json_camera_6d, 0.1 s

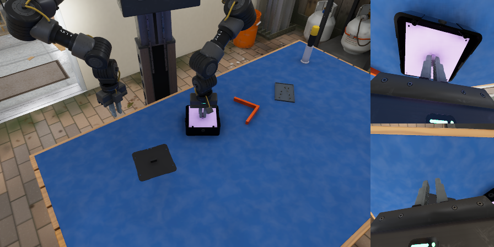R -282 -47 1117, 2 71 70, 66 -54 53, 16. L 78 -40 1203, 2 58 81, -100 0 2, 7. Base. Camera 873, -2 -72 -70
{"right": {"position": [-0.282, -0.047, 1.117], "rotation": [-0.753, -0.450, 0.481, 0.658, -0.536, 0.529], "gripper": 0.016}, "left": {"position": [0.078, -0.040, 1.203], "rotation": [-0.009, 0.811, -0.585, -1.000, 0.005, 0.022], "gripper": 0.007}, "base": [0.000, 0.000, 0.000]}

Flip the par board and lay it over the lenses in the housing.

{"right": {"position": [-0.282, -0.047, 1.117], "rotation": [-0.753, -0.450, 0.481, 0.658, -0.536, 0.529], "gripper": 0.016}, "left": {"position": [0.078, -0.036, 1.206], "rotation": [-0.009, 0.806, -0.592, -1.000, 0.005, 0.022], "gripper": 0.000}, "base": [0.000, 0.000, 0.000]}
